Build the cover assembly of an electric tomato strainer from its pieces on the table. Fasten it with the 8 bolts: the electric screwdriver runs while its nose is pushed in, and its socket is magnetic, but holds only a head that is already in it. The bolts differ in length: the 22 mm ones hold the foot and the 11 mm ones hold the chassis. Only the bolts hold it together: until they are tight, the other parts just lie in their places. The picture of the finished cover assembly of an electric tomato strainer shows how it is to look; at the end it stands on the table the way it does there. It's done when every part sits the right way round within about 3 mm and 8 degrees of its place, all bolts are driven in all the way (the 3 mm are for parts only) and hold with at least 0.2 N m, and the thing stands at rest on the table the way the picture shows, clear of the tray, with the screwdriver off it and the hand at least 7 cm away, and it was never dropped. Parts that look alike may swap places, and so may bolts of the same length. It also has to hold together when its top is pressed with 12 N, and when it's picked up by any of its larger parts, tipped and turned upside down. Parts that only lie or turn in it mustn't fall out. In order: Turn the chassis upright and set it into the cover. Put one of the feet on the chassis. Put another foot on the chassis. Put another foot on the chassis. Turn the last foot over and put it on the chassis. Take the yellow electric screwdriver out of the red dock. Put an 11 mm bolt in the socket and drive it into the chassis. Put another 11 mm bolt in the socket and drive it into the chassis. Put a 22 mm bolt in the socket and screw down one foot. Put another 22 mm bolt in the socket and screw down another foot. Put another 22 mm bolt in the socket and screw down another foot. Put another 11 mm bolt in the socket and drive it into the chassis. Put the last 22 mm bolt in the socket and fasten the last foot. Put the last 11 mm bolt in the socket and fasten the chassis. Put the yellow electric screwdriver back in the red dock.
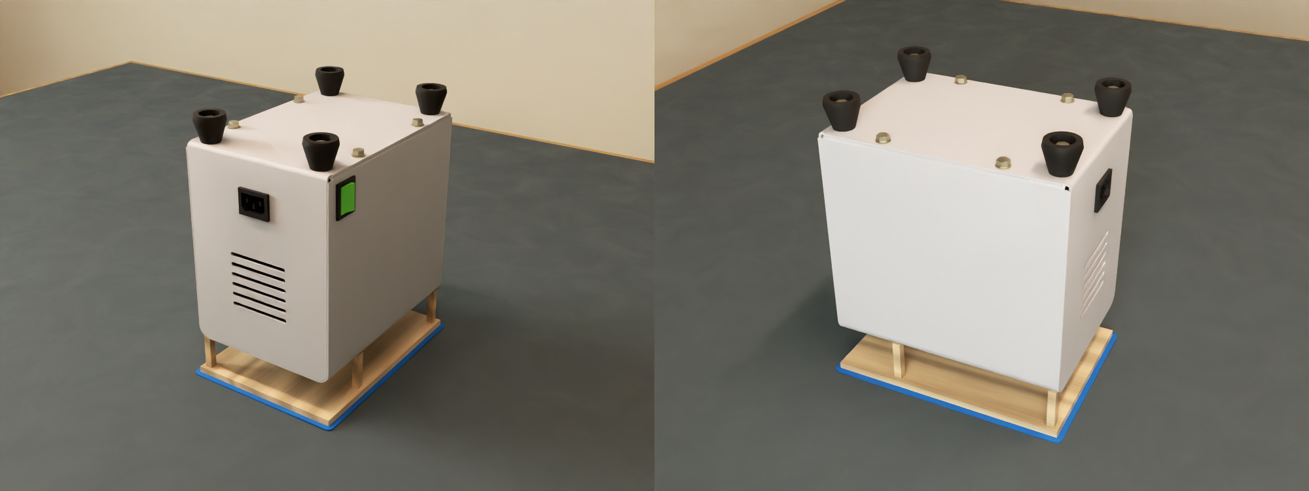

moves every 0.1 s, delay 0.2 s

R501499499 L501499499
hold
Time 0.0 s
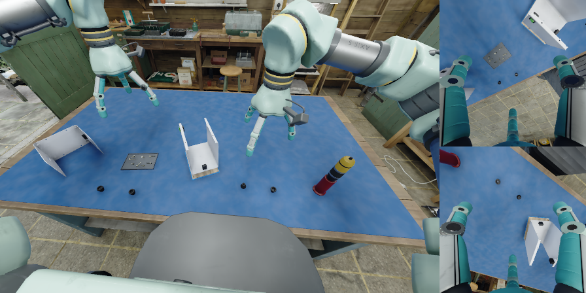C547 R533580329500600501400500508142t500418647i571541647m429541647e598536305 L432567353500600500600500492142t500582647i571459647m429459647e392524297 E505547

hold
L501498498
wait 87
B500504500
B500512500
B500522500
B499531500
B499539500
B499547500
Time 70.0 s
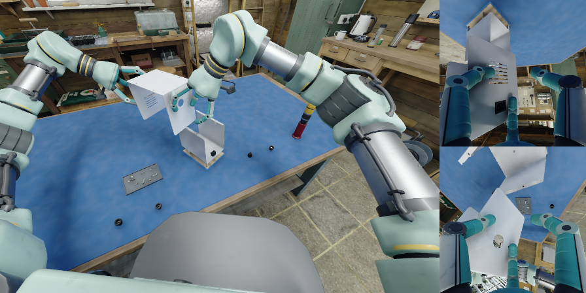C547 R478575351446584508488502401069t500458645i537522646m462522646e569547316 L432574381574562525445535576069t500543646i537479645m463478646e385562299 E505547

Rm472494498
Li509478500 B500499499
B500499497
B500498493
Rm472493499 B501497490
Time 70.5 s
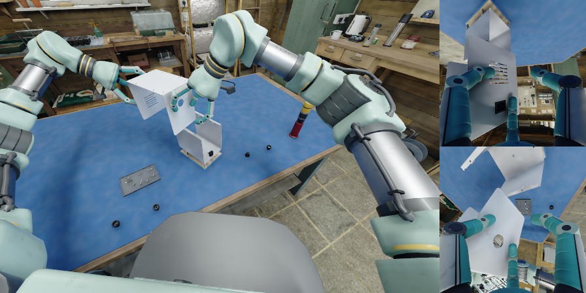C547 R478575351446584508488502401069t500458645i537522646m462522645e570547316 L432575381575562525445535576069t500543646i537479645m463478646e385562299 E505547

B501496487
Rt500486501 B501496485
Rm472493498 B500495484
Li508478500 B500495484
Rm472493498 B501495484
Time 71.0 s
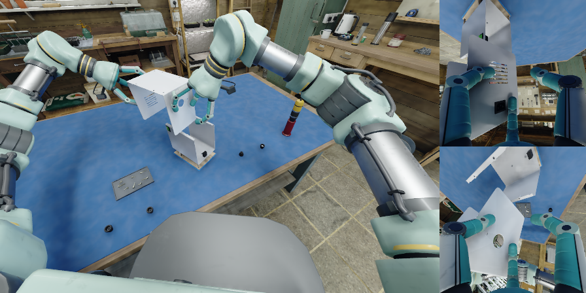C547 R478575351446584508488501401069t500458645i537522646m462522646e569547316 L432574381575562526445535576069t500543646i537478645m463478645e384562299 E505547

B501495485
Rm473493498 B501496486
Rt500487501 B500496488
B500497491
Lm489475499 B500498495
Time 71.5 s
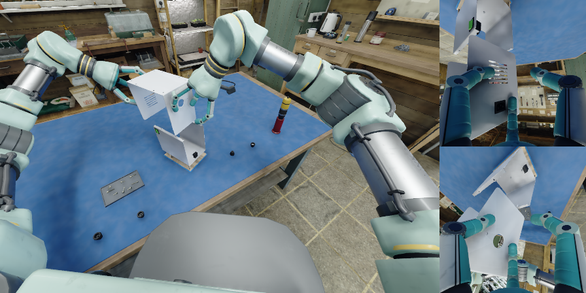C547 R478575351446584508488501401069t500458645i537522646m463522646e569547316 L432574381574562526445535576069t500543646i537478646m463478645e384562299 E505547

hold
hold
hold
Rt500488502m473492498
hold
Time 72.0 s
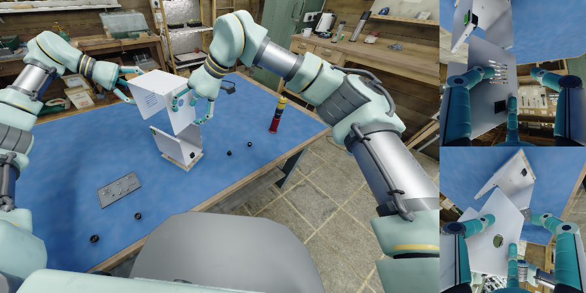C547 R478575351446584508488501401069t500458645i537522646m463522646e569547316 L431574381575561526445535576069t500543646i537478646m463478645e385562299 E505547

Li508479499
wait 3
Rt500489501
hold
hold
Lm489475499
hold
hold
Lm488475499
hold
Li508478499
Rt500489501
hold
Rm474491497
hold
hold
Rm474491498
hold
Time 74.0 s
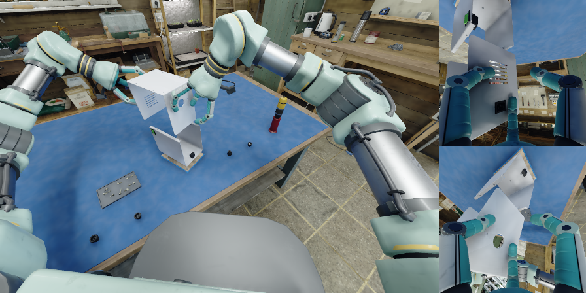C547 R478575351446584508488502401069t500458645i537522646m462522645e570547316 L432574381575562526445535576069t500543646i537478645m463478646e385562299 E505547

hold
hold
hold
Rt500490502
Rm475491499 Lm489476499
hold
Rm475490499
hold
Rm475490499
hold
Rm475490499
hold
Rt500489501
hold
hold
hold
hold
Rm475489499
hold
Rm476489499
Rt500490501
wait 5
Li509479500
Lm488477499
hold
Rm476489498
Li509478500
hold
Rt500491501
hold
hold
R494497503
R495498503 L517497492
R497499503 L518498492
R499501502 L520499492
R499501502 L521500492
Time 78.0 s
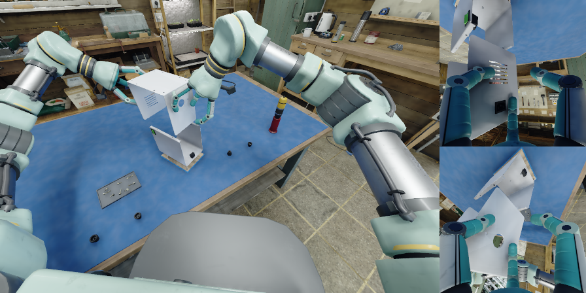C547 R478575351446584508488501401069t500458645i537522646m463522646e570547316 L432575381575562526445535576069t500543646i537479646m463478646e385562299 E505547

R499501502 L521500492499503500500i509478499m489477498
R498499503 L520499492
R497499503
R496498503502501501500 L517497492
hold
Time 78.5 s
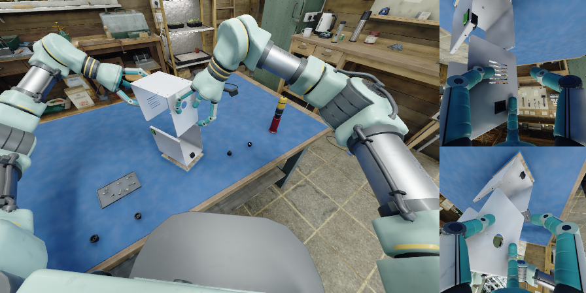C547 R480576351446584508488501401069t500458645i537522646m463522646e572549315 L434576381574562525445535576069t500543646i537479646m463478645e385563299 E505547

Lm489477499
Rt500492501
Lm489477500
hold
Rm476489498
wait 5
Rt500492502 Lm489477500
hold
hold
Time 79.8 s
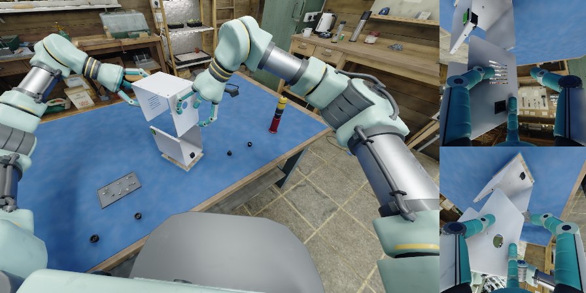C547 R481577351446584508488502401069t500458645i537522646m463522645e573549315 L434576381574562525445535576070t500543646i537479646m463478645e385563300 E505547

R493496503
hold
Rt500491501
hold
Rm477488498
hold
Rt500491500
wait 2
Lm488477500
Rm477488499
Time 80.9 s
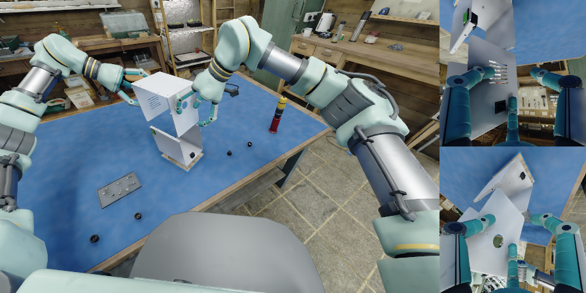C547 R481577351446584508488501401069t500458645i537522646m462522645e572549315 L434576381574562525445535576069t500543646i537479646m463479646e385563300 E505547

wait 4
Rt500490502m478487499 Li510479499
hold
Lm488477499
Li510478499
hold
hold
R494498503t500492501 L516497493
R494500503m478489499 L516500493
R494504503 L516503493500503499500
R493507503 L515506493
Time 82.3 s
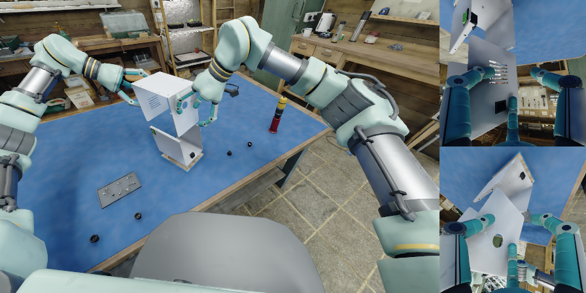C547 R481577351446584508488501401069t500457645i537522646m463521645e573549315 L434576381574562525445535576069t500543646i537479646m463479646e385563299 E505547

R493509503 L515508492
R493510503 L515508492m489476499
R494510503 L515508492m489476498
R494510503 L515509493
R494511503t500493501 L515511492
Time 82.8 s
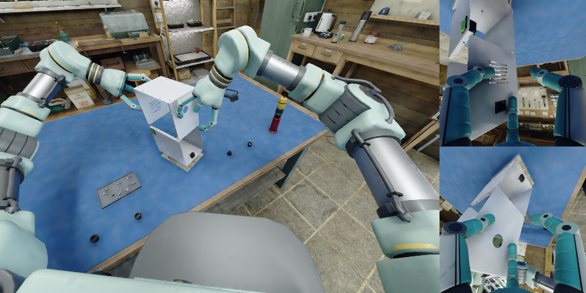C547 R481581351446584508487502401069t500457645i537522646m463521645e573552315 L434581381574562526445534576069t500543646i537479645m463479646e385565299 E505547

R494514503502501501500 L515514493
R494517503m478490500 L515517493
R494521503 L516521493
R494524504 L516525493
R494527504m478490499 L516528493m488477499
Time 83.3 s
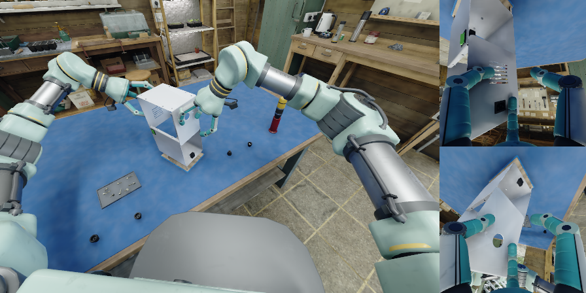C547 R481589351446584509487502401069t500457645i537522646m463521646e574556315 L434588381574562525445534577070t500543646i538478645m463478645e385569298 E505547

R494530505 L515529493
R493531505 L515530493i509479499
R493530504 L515530493
R494529504t500493501 L515530492
R494528503 L515529492i508478499
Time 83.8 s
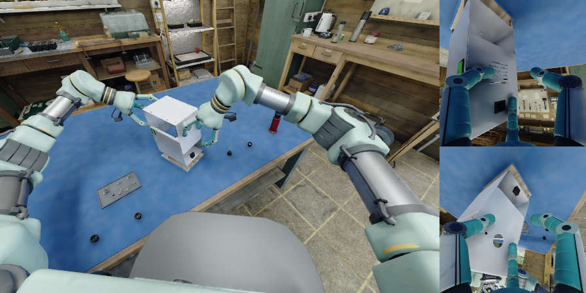C547 R481602351445583508488502401069t500458645i537522646m463521646e575565315 L434601382574562525446534577070t500543646i538479645m463478645e385575297 E505547

R494525503 L515526492m488477499
R493518504 L515519492
R493510504m478490498 L515512493
hold
Rm477490498
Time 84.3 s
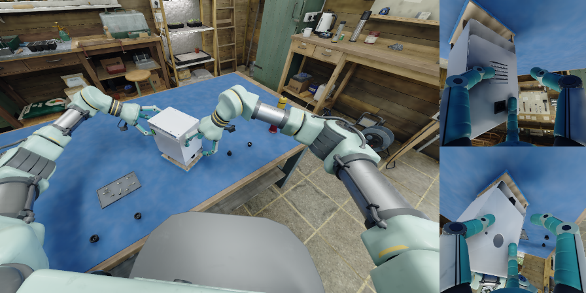C547 R481614351446583508488502401069t500458645i537522646m463521646e575573314 L434612381574562525446534577070t500543646i537479645m463478645e385580296 E505547

L515498493
Li509477500
Lm488478500
hold
Lm489478500
hold
Lm489479499
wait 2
Rt500493500
hold
Lm490479499
Rm477490499 Lm490480499
hold
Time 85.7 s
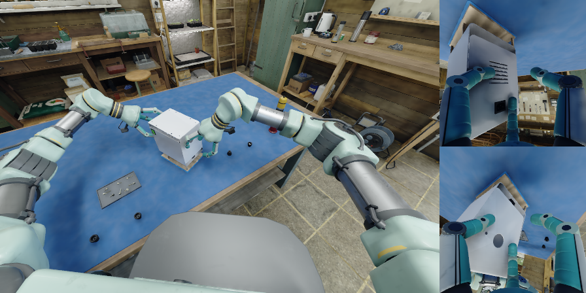C547 R481616351446584508488502401069t500458645i537522646m463521645e575574314 L434614381574562525445534577070t500543646i537479645m462478646e386581295 E505547

Rt500494501m476490499
hold
hold
Li509477500
hold
Rt500494502
hold
Lm490480499
hold
hold
Rt500493501
hold
hold
Lm490480500
hold
hold
Li509477499m490481500
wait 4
R493495504t500493500 L515497493
R493496504501501500500 L515499493i508477499
R493497504 L515501493499502497500
R493498504 L515502494
R493498504501501500500m476490499 L515503494498502497500
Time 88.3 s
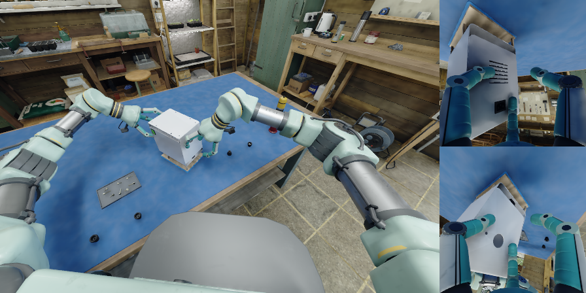C547 R481616351446584508488502401069t500458645i537522646m463521645e575574314 L434614381574562525445534577070t500543646i537479646m463478646e386581295 E505547

R493499503 L515503493i508477498
R493500503 L515503493m490481499
R493500503 L515502493
R493500503t500492502 L514501493
hold
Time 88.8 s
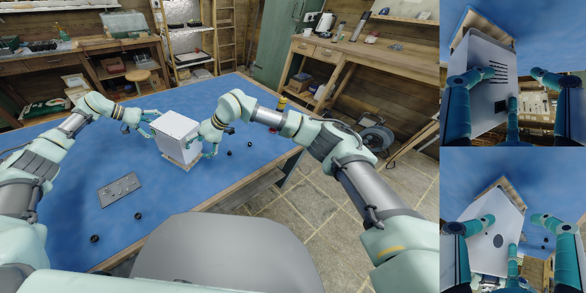C547 R481617351447584507488501401069t500458645i537522646m463521645e575575314 L434617381575562525446535577070t500543646i538479645m463479646e386583296 E505547

hold
Rm476491499
Lm490481500
hold
hold
Li507477500
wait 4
Rt500492501 Lm491481501
hold
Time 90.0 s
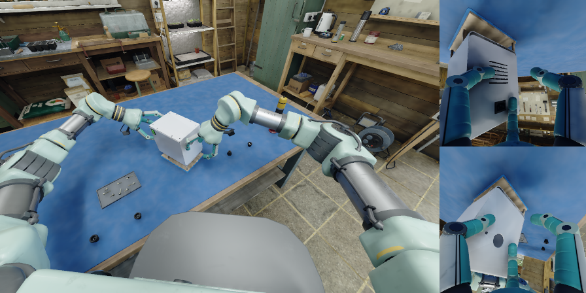C547 R481619351447584508488502401069t500458645i537522646m463521645e575575314 L434618381575562524446535577070t500543646i537479646m463478646e386583296 E505547

hold
Rt500492500 Lm491481500
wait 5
Rt500493501m475492499
hold
Lm491481499
hold
Rt500493502
hold
Li506477499
hold
Rt500492501
hold
hold
hold
hold
R493495504 Lm492481499
R493496504m476492499 L515497493
R494497503 L515498493
L516499493
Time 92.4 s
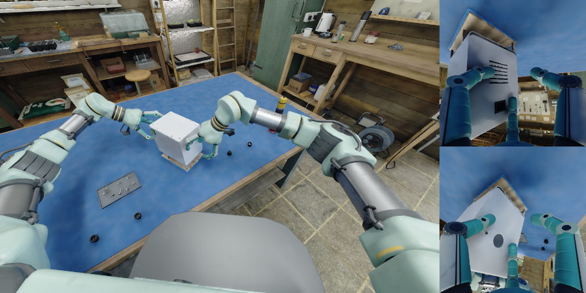C547 R481619351447584508488502401069t500458645i537522646m463522646e575575314 L434618381575562525446535577070t500543646i538478646m463478646e386583296 E505547

R494497502 L516499492
R494497502t500491500 L516498492i505477499
R493497503 L515497493
R492496504 L514497494m492481500
R491496505m476492499 L513497494
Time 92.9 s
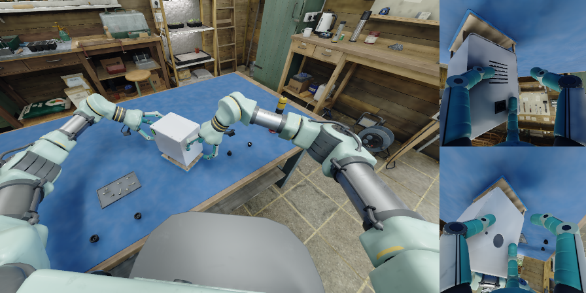C547 R481619351447584508488502401069t500458645i537522646m463521646e575576313 L435619381575562524446535577070t500543646i538479646m463479645e386584295 E505547

R490496505 L512497495
R490496505
Rt500491501
Rt500491502 L515497493
R493496503
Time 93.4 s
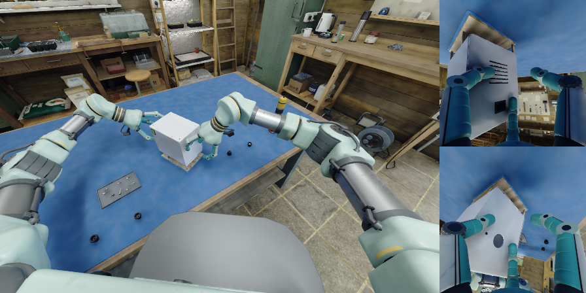C547 R480620351446584507488501401069t500458645i537522646m463521646e574576314 L434619381575562524446535577070t500543646i537479646m462478645e387583296 E505547

R494496502 L516498492
R494497502 L517498492
R494497502 L517499492
R493498502 L516499492m493481501
hold
L515499493
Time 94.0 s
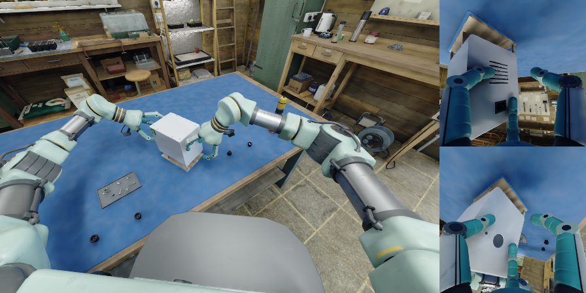C547 R481620351447584508488502401069t500458645i537522646m463521646e575576313 L434619381575562525446535577070t500543646i537479645m462479645e387584296 E505547

Lm494480500
hold
Lm495480500
hold
hold
hold
Lm496480500
hold
Li507477500
hold
Li507477499
Lm497480499
Rt500491501
Rm477492499
hold
hold
Lm498480500
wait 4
Lm499479500
Li508476500
hold
hold
Li507477499
hold
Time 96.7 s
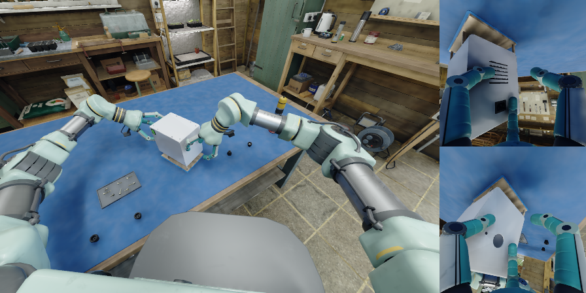C547 R481620351446584508488502401069t500458645i537522646m463521645e575577314 L434619381575561525446535577070t500543646i537478646m462479646e387584296 E505547

Rm477493500 Lm499480499
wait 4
Rt500487502i503501501m474495500 L515499493t500503501i511475500m496477500
R494497502m473495500 L514499494
R497497500t500486502 L512499496i512474500
R500497499t500486502m472496499 L509498497i512474499m495477499
R504495496t500486501 L505497499t500501500m494478499
R509493493m473498499 L501495501i513477498
R512485491t500492500m475499498 L497489503m493481499
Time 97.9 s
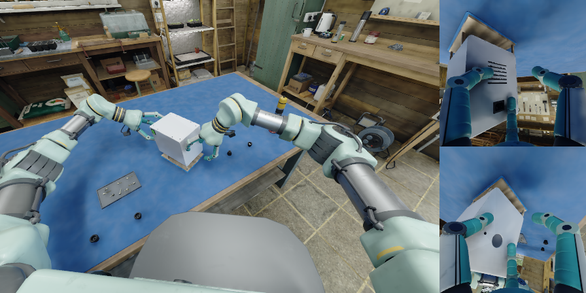C547 R482620350446584508488502401075t500453647i539523647m460520647e576577313 L434619382575562524446535577074t500545647i538475647m463475647e387584296 E505547

R514476489t500501500i499500500m498502500 L494480504i510485498m492486499
R512462490t500505500m509503499 L493469503i505491498m493491499
R511449493t500506500m517503500 L494457502i500497499m495497500
R507439496 L497448500i496501500m498502500
R503435498 L499443499i492509501m502513501
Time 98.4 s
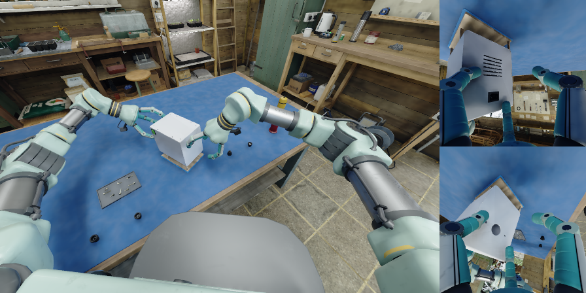C547 R486611347446584509487503401083t500447647i539523647m454521647e581573312 L431614384576561523448536577098t500546647i549458646m457459646e389580299 E505547

R500442499 L500448498i491515501m504516501
R499456499t500501500 L501459499i493515501m505513500
R500473499 L501474499i497512500m503508500
R501486499
R501494499
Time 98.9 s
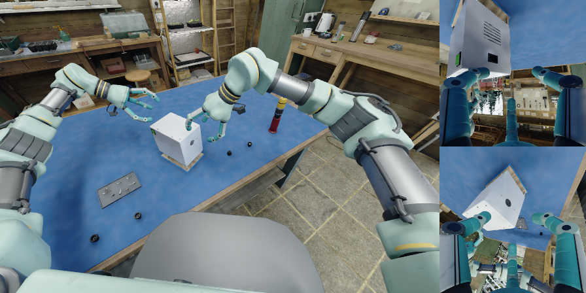C547 R487589347446584509487503401077t500450647i539523647m461522647e581558314 L430594385576561523448536577079t500546647i540472647m459474647e388570301 E505547

hold
Rt500501500 L501498498
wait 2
Rt500503500i501500500m499501500 B500500501
B502498507
B504495519
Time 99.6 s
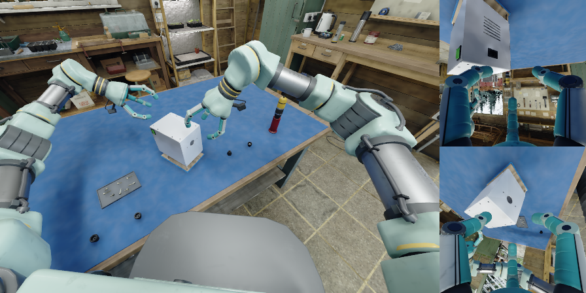C547 R487587347446584509487503401076t500451647i539523647m461522647e581556314 L430592385576561523448536577077t500546647i540476647m460476647e388568302 E505547

B507491533
B510488544
B513486554
B515484563
B516482571
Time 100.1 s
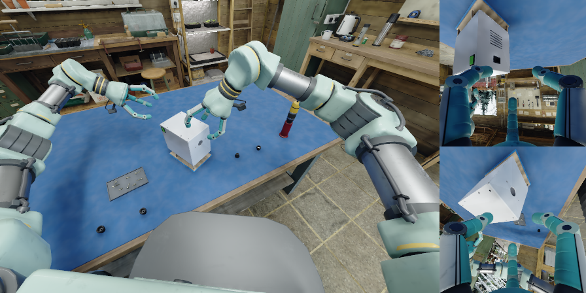C547 R487587347446584509487503401075t500454647i539523647m460522647e582556312 L430592385576561523448536577077t500546647i540476647m460476647e389568304 E505547

B517481576
B518480578
B518480577
B518481575
B517482571
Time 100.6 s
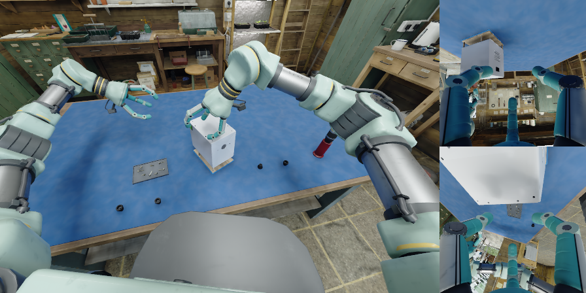C547 R487587347446584509487503401075t500454647i539523647m460522647e582556311 L430592385576561523448536577077t500546647i540476647m460476647e389568304 E505547

B515484564
B512486555
B510489544
B507492532
B504495519
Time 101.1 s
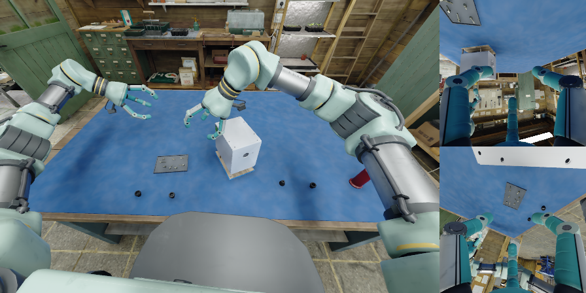C547 R487587347446584509487502401075t500454647i539523647m460522647e581556312 L430592385576561523448537577077t500546647i540476647m460476647e388568303 E505547

hold
hold
hold
hold
hold
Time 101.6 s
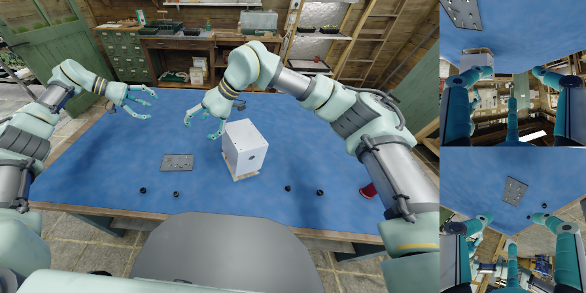C547 R487587347446584509487503401075t500454647i539523647m460522647e581556314 L430592385576561523448536577077t500546647i540476647m460476647e388569301 E505547

hold
hold
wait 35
R503496498t500507494i493496493m507497492 L501497495t500493494i494504494m506504493
R508492496t500511490i489494487m511494487 L501494488501501501500t500489490i490506489m510506488
R518485493499501499500t500512488i489494487m511494487 L500495476502502504500t500488488i489507487m511507487
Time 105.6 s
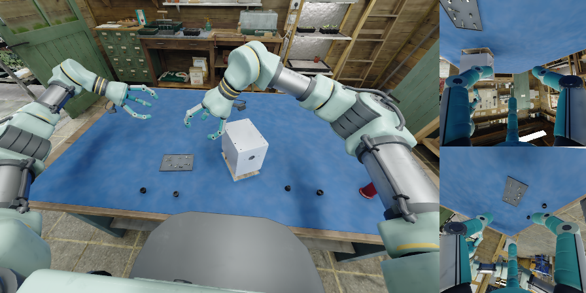C547 R487587347446584509487503401075t500454647i539523647m460522647e581556314 L430592385576561523448536577077t500546647i540476647m460476647e388568302 E505547

R533479489497504497500t500512491i491495492m510494492 L499500461503505510500t500488491i490506491m510506491
R546476485496506495500m505497497 L499509449505508516500i491505496m509505496
R556478482494509493500t500505497 L500517443506512521500i496502499m503502499
R561482481493511492500t500503498i496498499m503498499 L502525442507516525500t500498499i496502499m504502499
R563485480491513490500t500500501i498499499m502499499 L502530443507519528500t500497500m502501500
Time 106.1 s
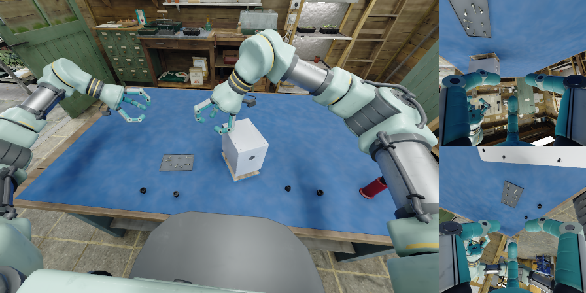C547 R496581344449586509484501401042t500471634i525515633m475514633e588551312 L429592374571567521448529581043t500529633i526485633m475485633e380569293 E505547

R564488480491515489500t500494503i498499499m503499499 L501533443506522530500t500507503i497501499m502501499
R564490480490516487500t500502500i499499500 L500534444504524531500t500500501i499501500m501501500
R564491481491517487500m501499500 L499535444502525530500t500498499
R564491481491518486500 L499537446500525529500
R564492482492518486500 L500538448499524527500
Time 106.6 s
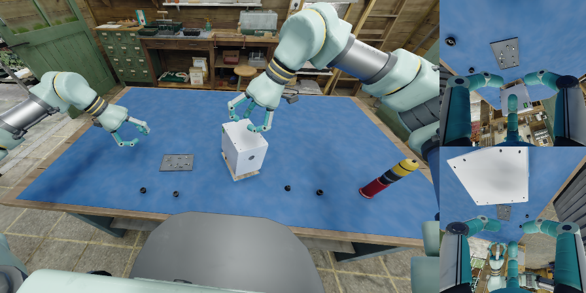C547 R522576337463593507464493407038t500469635i522513632m478513632e604542303 L428606351544589513466503594038t500531635i521487632m478487632e371567281 E505547

R564493480493518486500 L501538450498522525500
R564495480494518487500 L501538453497519521500
R564497479495517487500 L501538457496515516500
R565499480496516488500 L500536464497511511500
R565501480497514489500 L500531473498506506500
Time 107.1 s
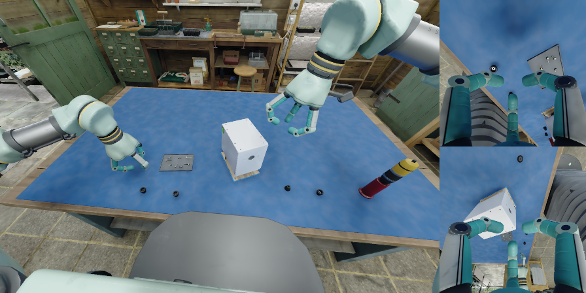C547 R550573330483599504440493420034t500474633i522512633m478512632e617534291 L427623329510599503500497600034t500526633i522488633m478488632e370567279 E505547

R562503481498512491500 L500523482
R556506482498509493500 L500515489
R547509484499505495500 L500509494
R536511487499503497500
R525511491
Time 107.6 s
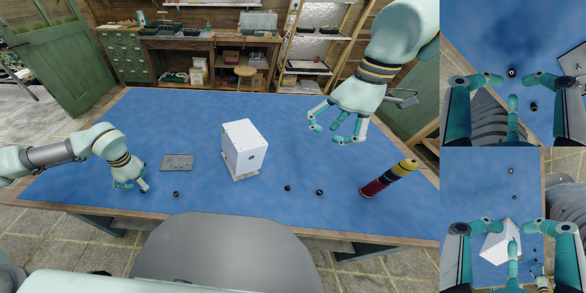C547 R577574322498600502425500434034t500474633i522512633m478512632e629532276 L426635318500600500510500600034t500526633i522488633m478488632e369570278 E505547

R515508494
R508505496
hold
hold
R500500499
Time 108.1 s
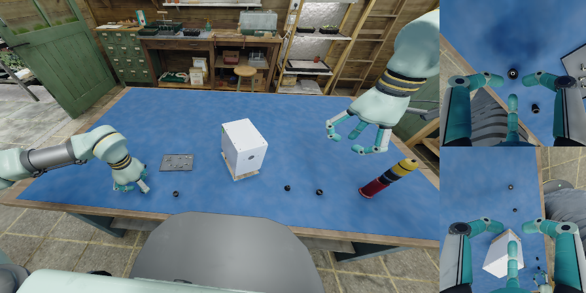C547 R588578319501600501423501436034t500474633i522512633m478512632e635535269 L426637318500600500510500600034t500526633i522488633m478488632e369571278 E505547

hold
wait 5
L500499499
L499502499
L499507499
L498514500
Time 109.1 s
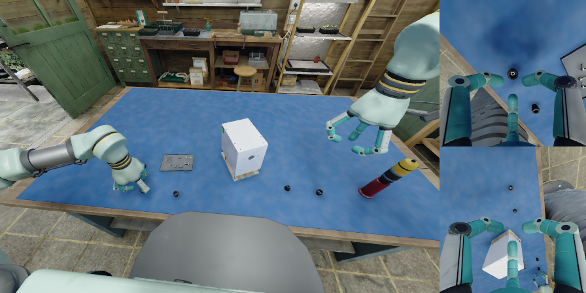C547 R588579319501600501423501436034t500474633i522512633m478512632e635535268 L426637318500600500510500600034t500526633i522488633m478488632e369571278 E505547

L498520500
L499523500
L500522499
L500516499
L500509499
